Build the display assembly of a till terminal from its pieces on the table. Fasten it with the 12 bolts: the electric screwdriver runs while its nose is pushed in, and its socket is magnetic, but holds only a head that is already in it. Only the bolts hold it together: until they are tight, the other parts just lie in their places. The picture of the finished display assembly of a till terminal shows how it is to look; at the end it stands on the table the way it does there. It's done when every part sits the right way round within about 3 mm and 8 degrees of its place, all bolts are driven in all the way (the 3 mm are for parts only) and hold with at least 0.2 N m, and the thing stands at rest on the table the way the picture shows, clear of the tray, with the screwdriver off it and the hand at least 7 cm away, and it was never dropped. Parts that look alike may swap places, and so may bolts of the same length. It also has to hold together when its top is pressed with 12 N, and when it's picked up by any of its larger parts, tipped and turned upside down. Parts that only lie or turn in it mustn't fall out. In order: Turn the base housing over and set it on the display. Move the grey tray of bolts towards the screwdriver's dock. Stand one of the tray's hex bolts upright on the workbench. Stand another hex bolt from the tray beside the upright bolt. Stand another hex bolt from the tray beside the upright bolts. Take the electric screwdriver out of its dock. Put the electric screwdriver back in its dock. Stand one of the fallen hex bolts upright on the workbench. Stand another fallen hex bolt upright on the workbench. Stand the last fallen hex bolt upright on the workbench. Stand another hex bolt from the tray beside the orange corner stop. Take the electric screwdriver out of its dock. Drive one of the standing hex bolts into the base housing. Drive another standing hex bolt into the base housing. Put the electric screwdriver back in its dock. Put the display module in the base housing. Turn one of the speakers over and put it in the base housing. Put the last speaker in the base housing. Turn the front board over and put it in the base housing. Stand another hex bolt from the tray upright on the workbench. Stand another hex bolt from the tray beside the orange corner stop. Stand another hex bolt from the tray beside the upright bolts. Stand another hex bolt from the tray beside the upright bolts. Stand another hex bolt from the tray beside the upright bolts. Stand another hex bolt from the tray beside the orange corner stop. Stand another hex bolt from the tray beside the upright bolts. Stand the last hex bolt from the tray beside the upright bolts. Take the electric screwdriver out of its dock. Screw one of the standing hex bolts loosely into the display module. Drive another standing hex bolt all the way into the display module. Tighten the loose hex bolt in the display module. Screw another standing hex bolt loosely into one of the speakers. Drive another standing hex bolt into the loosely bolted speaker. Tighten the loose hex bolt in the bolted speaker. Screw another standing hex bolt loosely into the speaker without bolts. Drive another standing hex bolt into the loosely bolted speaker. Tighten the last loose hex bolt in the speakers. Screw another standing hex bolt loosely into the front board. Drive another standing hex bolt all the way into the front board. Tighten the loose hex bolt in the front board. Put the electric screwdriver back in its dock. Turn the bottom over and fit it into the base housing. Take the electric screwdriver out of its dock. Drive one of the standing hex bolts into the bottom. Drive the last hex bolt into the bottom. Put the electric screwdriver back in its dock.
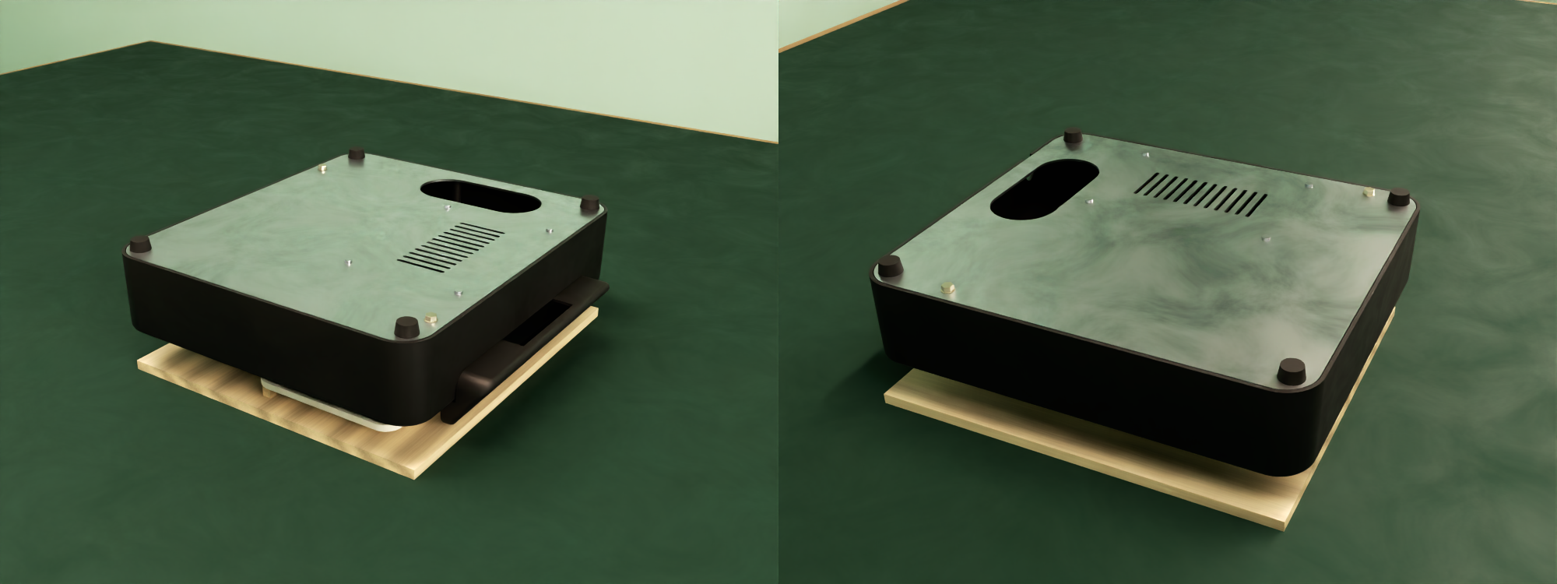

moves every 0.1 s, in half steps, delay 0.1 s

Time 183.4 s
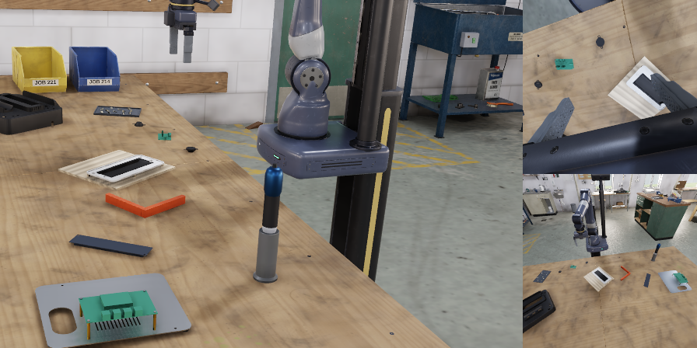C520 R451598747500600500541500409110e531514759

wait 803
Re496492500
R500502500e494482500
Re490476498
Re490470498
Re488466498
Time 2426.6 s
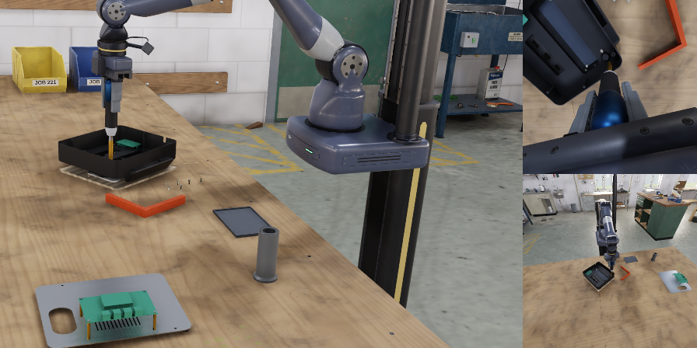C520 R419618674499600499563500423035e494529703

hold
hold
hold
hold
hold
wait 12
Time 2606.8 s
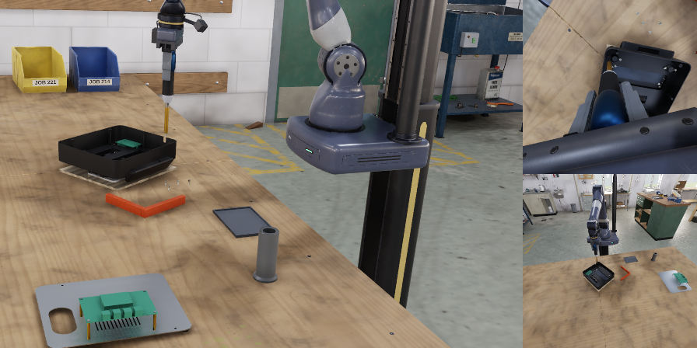C520 R447606718497600500492500400035e521505725

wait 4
R500500500
R500506502
R502516502
R502530504
R502538504
R502536504
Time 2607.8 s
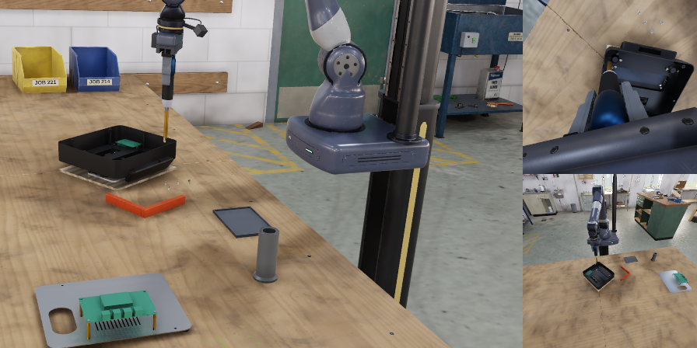C520 R447610718497600500492500400035e519506725

R500528504
R502518502
R502508500
hold
R502498500
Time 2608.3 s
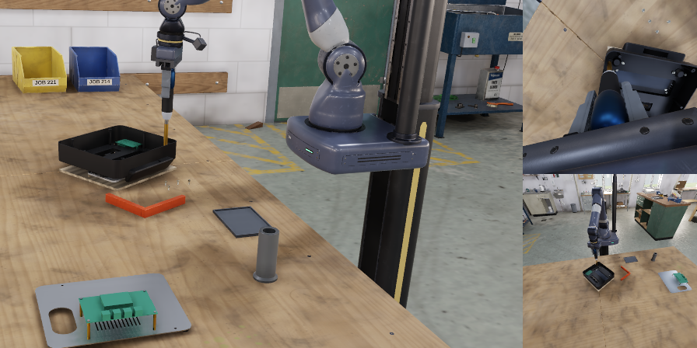C520 R447618719497600500492500400035e515508725

hold
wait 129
R502498498
hold
R504498498
R504500500
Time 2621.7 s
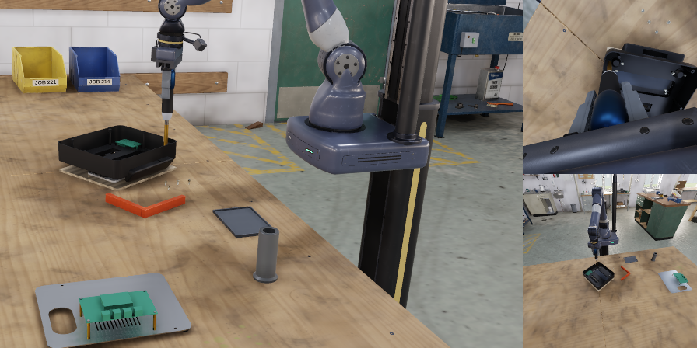C520 R447618718497600500492500400035e515508725

R502502500
R502502500
R502502500
R502502500
R502502502
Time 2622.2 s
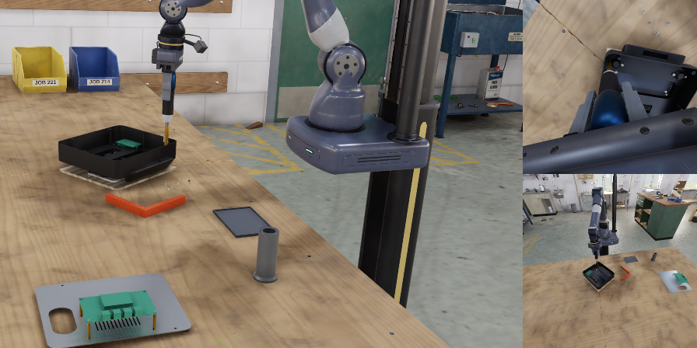C520 R447619718497600500492500400035e515508725

hold
hold
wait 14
R500496500
R500496498
R500498498
